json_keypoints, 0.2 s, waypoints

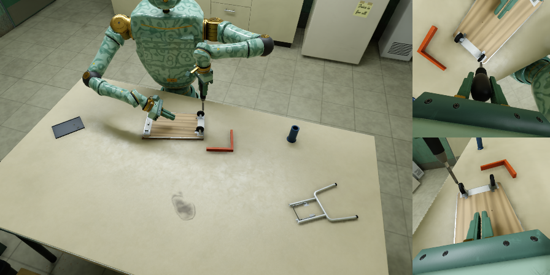R 472 40 832, 0 82 -57, 100 0 -1, 5. L 406 193 957, 1 -1 -100, -87 -50 0, 34. Base. Camera 1477 246 1854, -65 -2 -76, -4 100 1
{"right": {"points": [472.7, -58.6, 900.0, 460.2, 40.1, 831.7, 484.7, 40.0, 831.6]}, "left": {"points": [405.0, 195.0, 1076.6, 382.4, 179.8, 956.7, 429.1, 206.8, 956.6]}, "base": [0.0, 0.0, 0.000]}

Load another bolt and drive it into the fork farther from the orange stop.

{"right": {"points": [472.8, -59.2, 900.8, 459.0, 39.4, 832.5, 486.2, 39.4, 832.4]}, "left": {"points": [405.3, 195.7, 1061.6, 386.6, 182.3, 941.7, 424.9, 204.4, 941.5]}, "base": [0.1, -0.7, 0.001]}
